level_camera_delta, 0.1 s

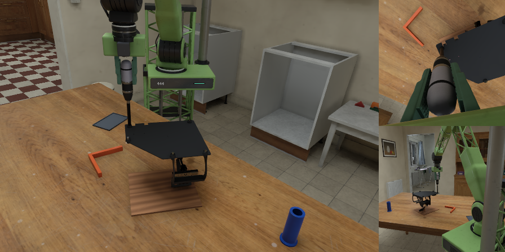R -167 300 783, 0 100 1, 100 0 9, 32. Base. Camera 643, 3 48 88, 100 -5 0

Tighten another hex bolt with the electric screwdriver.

R501498500500500500468 B500500500
